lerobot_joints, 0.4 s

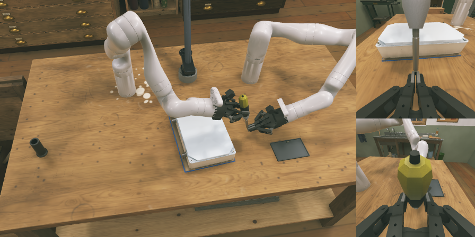R joints 13 47 -19 110 -97 50 -23, 421 152 197, -8 94 -34, 100 9 2, 32. L joints -61 78 -55 113 -3 37 117, 420 226 59, 0 -89 -45, -100 0 0, 2. Camera 1148 -214 1131, -61 8 -79, 14 99 0
{"right_j1.pos": 13.4, "right_j2.pos": 46.7, "right_j3.pos": -19.3, "right_j4.pos": 109.5, "right_j5.pos": -96.7, "right_j6.pos": 50.3, "right_j7.pos": -22.9, "right_grip.pos": 38, "left_j1.pos": -61.1, "left_j2.pos": 77.6, "left_j3.pos": -54.8, "left_j4.pos": 113.0, "left_j5.pos": -2.7, "left_j6.pos": 36.5, "left_j7.pos": 117.0, "left_grip.pos": 2}

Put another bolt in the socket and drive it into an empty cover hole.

{"right_j1.pos": 13.3, "right_j2.pos": 46.7, "right_j3.pos": -19.3, "right_j4.pos": 109.8, "right_j5.pos": -96.7, "right_j6.pos": 50.3, "right_j7.pos": -22.8, "right_grip.pos": 0, "left_j1.pos": -61.2, "left_j2.pos": 77.7, "left_j3.pos": -55.0, "left_j4.pos": 113.0, "left_j5.pos": -2.9, "left_j6.pos": 36.7, "left_j7.pos": 117.0, "left_grip.pos": 0}
